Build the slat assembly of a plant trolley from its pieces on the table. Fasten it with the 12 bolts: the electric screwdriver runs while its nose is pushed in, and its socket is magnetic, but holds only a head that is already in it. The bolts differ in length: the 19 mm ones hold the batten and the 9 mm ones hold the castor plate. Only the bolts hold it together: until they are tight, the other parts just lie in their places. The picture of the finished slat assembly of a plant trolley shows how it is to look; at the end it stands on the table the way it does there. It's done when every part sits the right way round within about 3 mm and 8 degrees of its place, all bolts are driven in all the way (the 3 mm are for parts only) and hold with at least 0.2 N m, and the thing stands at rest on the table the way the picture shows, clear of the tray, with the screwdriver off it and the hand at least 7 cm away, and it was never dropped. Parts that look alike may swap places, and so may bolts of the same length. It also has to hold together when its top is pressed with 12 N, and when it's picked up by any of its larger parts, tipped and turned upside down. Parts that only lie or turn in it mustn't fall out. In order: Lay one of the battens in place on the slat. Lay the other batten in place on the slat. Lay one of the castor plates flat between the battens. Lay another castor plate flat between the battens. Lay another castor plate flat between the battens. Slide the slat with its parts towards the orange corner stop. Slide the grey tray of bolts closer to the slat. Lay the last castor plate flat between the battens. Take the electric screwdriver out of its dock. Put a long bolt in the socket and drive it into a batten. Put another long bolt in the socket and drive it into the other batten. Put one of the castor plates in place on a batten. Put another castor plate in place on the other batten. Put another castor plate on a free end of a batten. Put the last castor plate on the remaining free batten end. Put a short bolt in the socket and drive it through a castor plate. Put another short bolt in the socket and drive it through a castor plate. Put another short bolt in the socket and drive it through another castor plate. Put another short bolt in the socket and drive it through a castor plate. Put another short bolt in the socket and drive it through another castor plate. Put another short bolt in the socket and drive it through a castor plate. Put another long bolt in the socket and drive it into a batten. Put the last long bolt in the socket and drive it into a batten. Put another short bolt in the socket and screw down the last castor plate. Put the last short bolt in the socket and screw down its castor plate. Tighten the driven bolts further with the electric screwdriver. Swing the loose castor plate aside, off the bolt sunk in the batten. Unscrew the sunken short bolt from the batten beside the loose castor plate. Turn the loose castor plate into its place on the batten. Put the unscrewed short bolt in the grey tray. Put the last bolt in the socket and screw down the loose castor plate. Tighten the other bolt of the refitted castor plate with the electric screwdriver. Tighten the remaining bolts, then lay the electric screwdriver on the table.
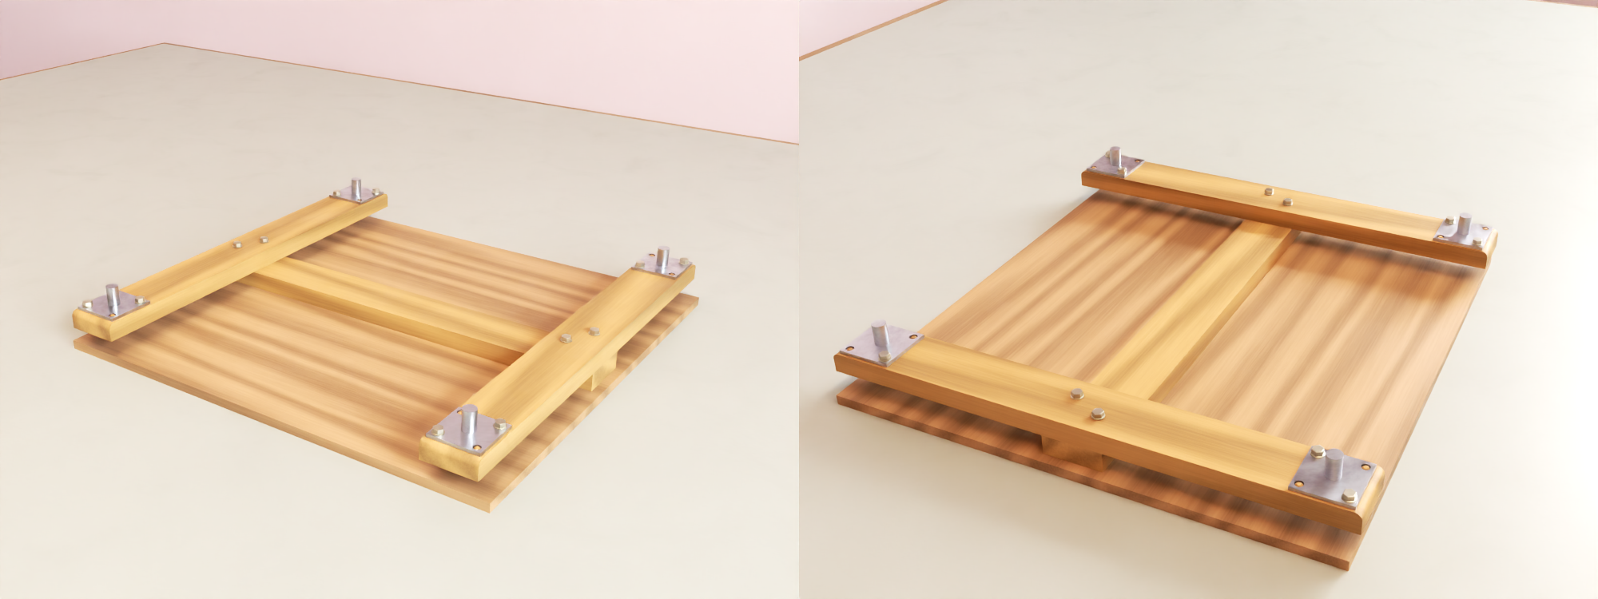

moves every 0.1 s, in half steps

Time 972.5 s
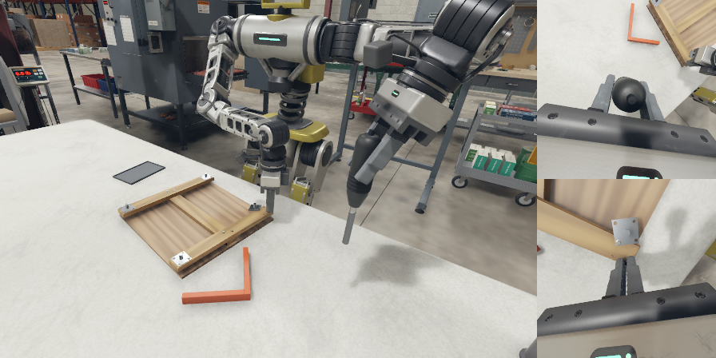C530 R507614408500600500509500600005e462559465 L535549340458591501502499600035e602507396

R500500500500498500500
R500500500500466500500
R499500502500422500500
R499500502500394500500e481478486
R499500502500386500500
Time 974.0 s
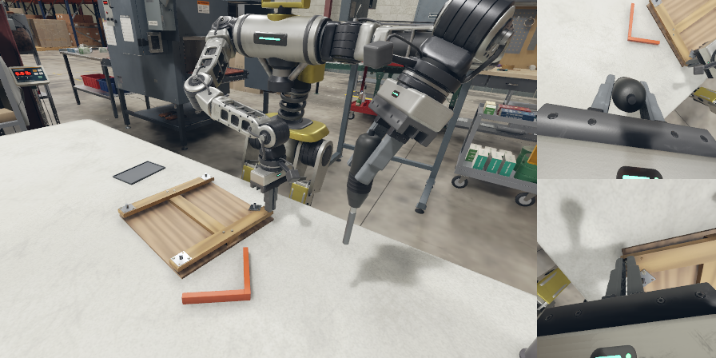C530 R507614408501600499434500425005e455547458 L535549340458591501502499600035e602507396

hold
hold
hold
hold
hold
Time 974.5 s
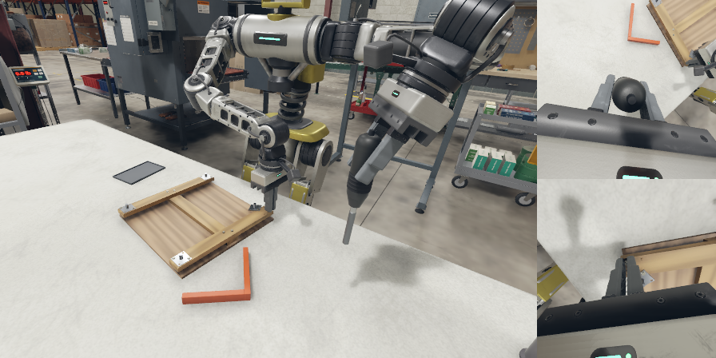C530 R507614408501600499435500424005e455547457 L535549340458591501502499600035e602507396

hold
hold
hold
hold
hold
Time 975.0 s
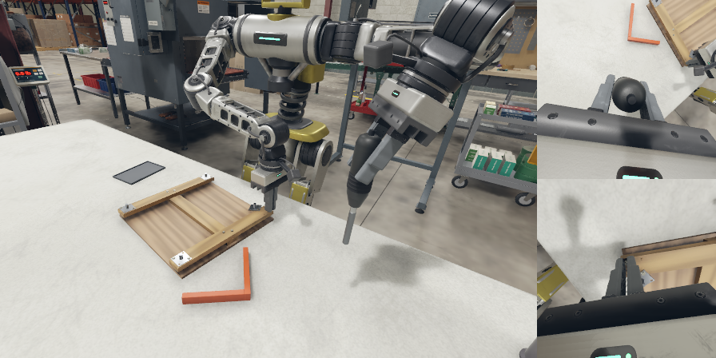C530 R507614408501600499435500424005e455547457 L535549340458591501502499600035e602507396

hold
hold
hold
hold
hold
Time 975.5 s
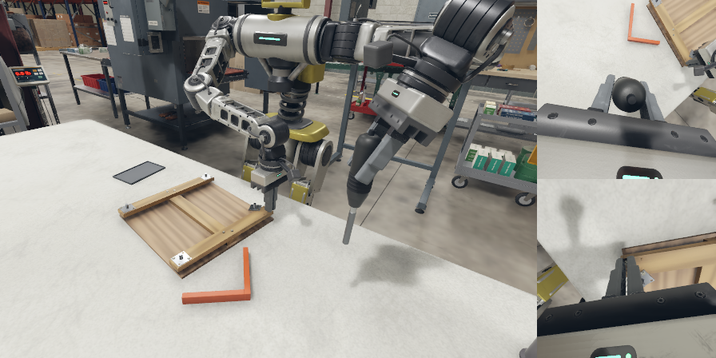C530 R507614408501600499435500424005e455547457 L535549340458591501502499600035e602507396

hold
hold
hold
hold
hold
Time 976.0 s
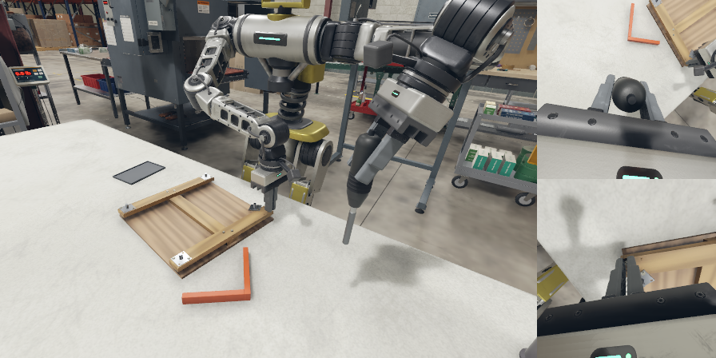C530 R507614408501600500435500424005e455547457 L535549340458591501502499600035e602507396

hold
hold
hold
hold
hold
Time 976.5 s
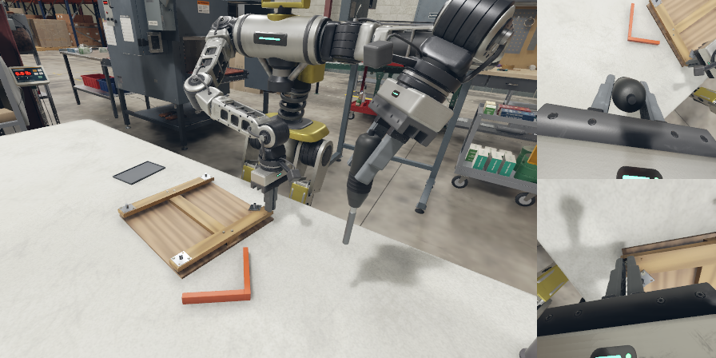C530 R507614408501600500435500424005e455547457 L535549340458591501502499600035e602507396

hold
hold
hold
hold
hold
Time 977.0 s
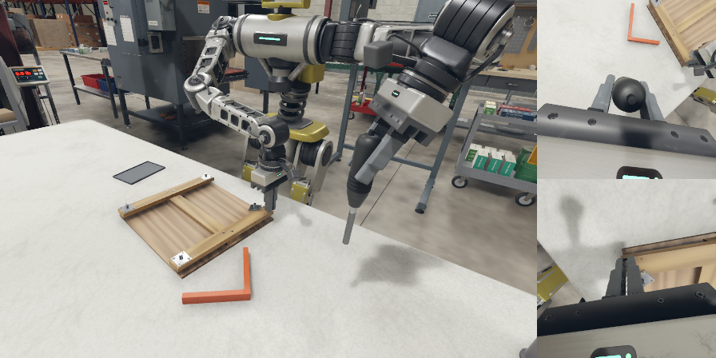C530 R507614408501600500435500424005e455547457 L535549340458591501502499600035e602507396

hold
hold
hold
hold
hold
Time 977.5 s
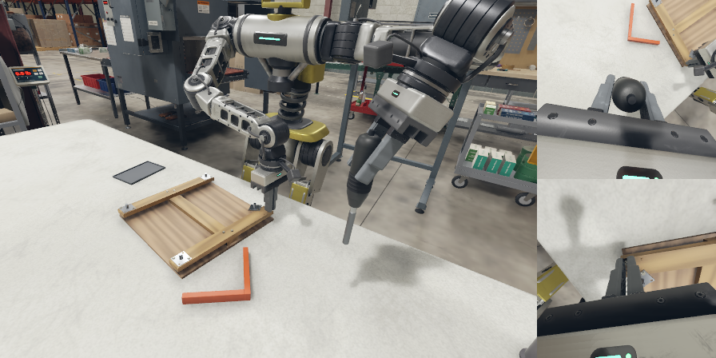C530 R507614408501600500435500424005e455547457 L535549340458591501502499600035e602507396

hold
hold
hold
hold
hold
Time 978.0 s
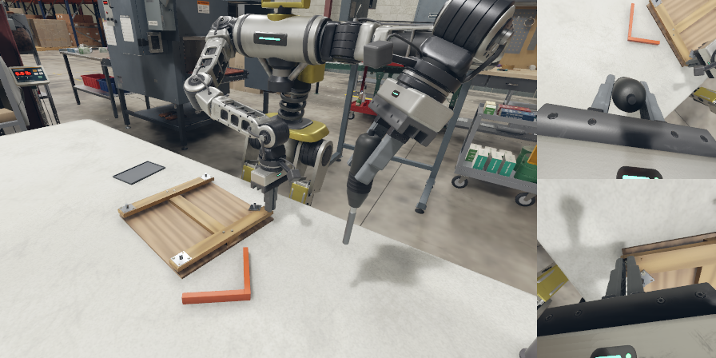C530 R507614408501600500435500424005e455547457 L535549340458591501502499600035e602507396

hold
hold
hold
hold
hold
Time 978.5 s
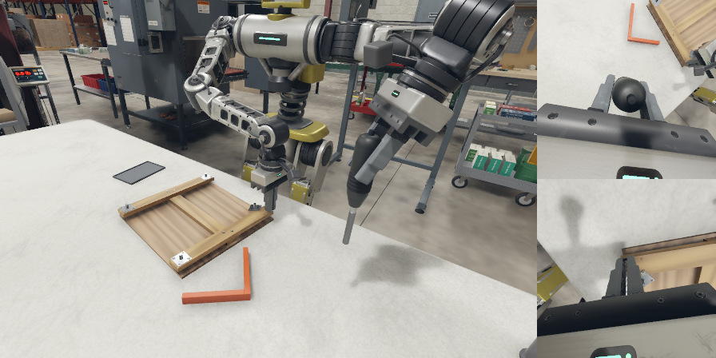C530 R507614408501600500435500424005e455547457 L535549340458591501502499600035e602507396

hold
hold
hold
hold
hold
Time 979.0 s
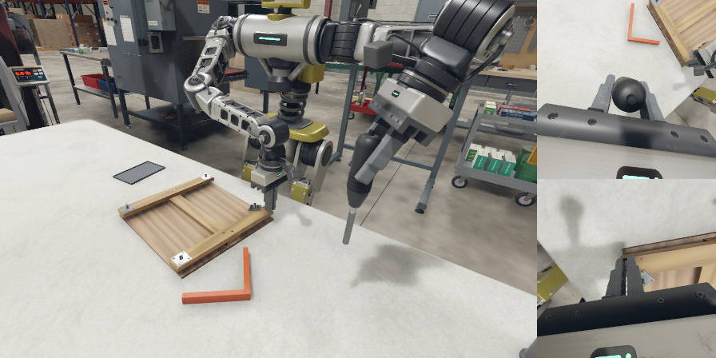C530 R507614408501600500435500424005e455547457 L535549340458591501502499600035e602507396

hold
hold
hold
hold
hold
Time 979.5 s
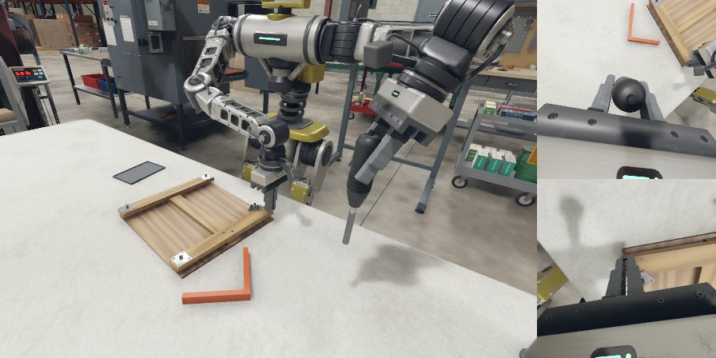C530 R507614408501600500435500424005e455547457 L535549340458591501502499600035e602507396

hold
R497502501500490500500
R497502501500450500500e497488493
R497502501499410502500
R497502501499390502500
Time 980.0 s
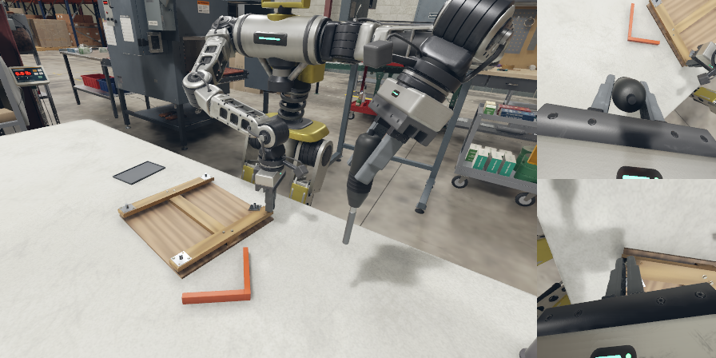C530 R507614408501600499464500407005e455545457 L535549340458591501502499600035e602507396

R497502501499386502500
R498502499502386501500
R498502499502386501500
R497502501500386500500e498482492
R497502501498386499500
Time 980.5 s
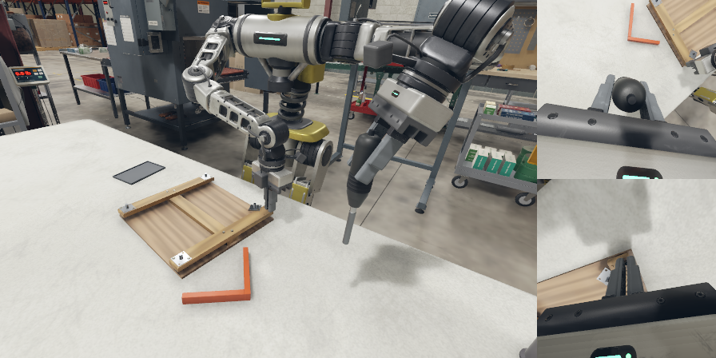C530 R507614408501600500570500429005e455541455 L535549340458591501502499600035e602507396

R497502501497386501500
R497502501499386502500
R497502501500386500500
R497502501500396500500
R497502501500436500500e500490496
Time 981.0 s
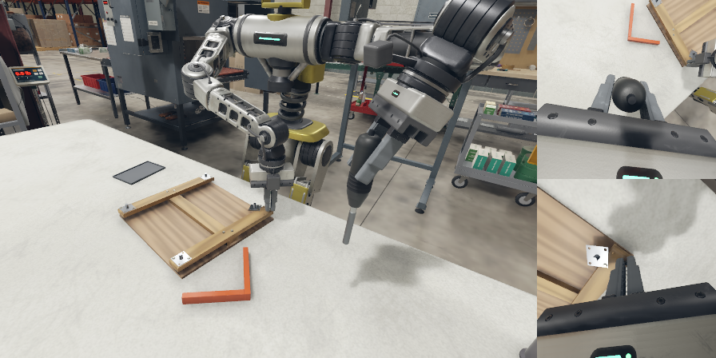C530 R507614408501600500598499518005e454539454 L535549340458591501502499600035e602507396

R497502501499476502514
R500502500499496502507
hold
hold
R500500500500512500500
